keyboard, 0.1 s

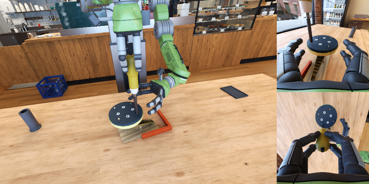R -28 134 353, -1 100 0, -2 0 100, 9, tips 18 -12 145, 18 12 144, -18 12 144, -18 -12 144. L -16 303 417, -78 11 -61, -62 0 79, 110, tips 19 63 147, 18 -63 147, -18 -62 147, -18 62 147. Base. Camera 437, -4 53 85, 100 7 0

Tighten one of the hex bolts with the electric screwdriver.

R> a1 f1 w1 x9 L> x1
